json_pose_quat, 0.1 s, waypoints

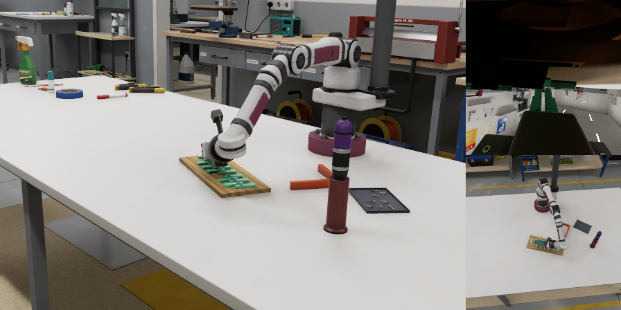R 415 -99 795, -41 -84 -36, 90 -44 0, 6. Camera 1346 1030 1213, -64 -71 -27, -75 66 2
{"arm": {"position": [0.415, -0.099, 0.795], "rotation": [0.300, 0.700, 0.436, -0.480], "gripper": 0.006}}

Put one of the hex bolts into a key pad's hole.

{"arm": {"position": [0.415, -0.099, 0.792], "rotation": [0.296, 0.705, 0.435, -0.476], "gripper": 0.014}}
